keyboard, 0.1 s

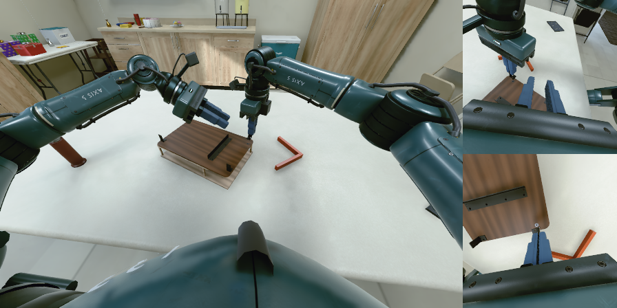R 70 318 433, -1 100 0, 49 0 87, 1. L -20 231 360, 84 53 -9, -10 0 -99, 22. Base. Head 6 45. Camera 442, 0 71 71, 100 0 0

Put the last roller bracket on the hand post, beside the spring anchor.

R> f3
